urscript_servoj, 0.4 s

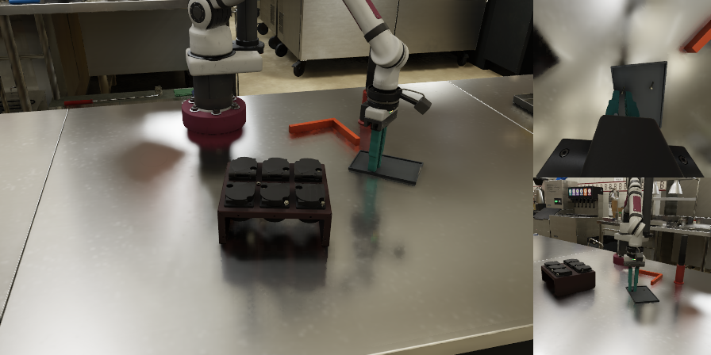R joints -41 52 86 -13 49 167, 350 306 22, 1 0 -100, -67 75 -1, 10. Camera 1201 -133 531, -84 19 -51, 22 98 1
servoj([-0.7189, 0.9013, 1.5081, -0.2254, 0.8529, 2.9162])
rq_move(223)

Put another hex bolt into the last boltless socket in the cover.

servoj([-0.7331, 0.9077, 1.4911, -0.2290, 0.8651, 2.9271])
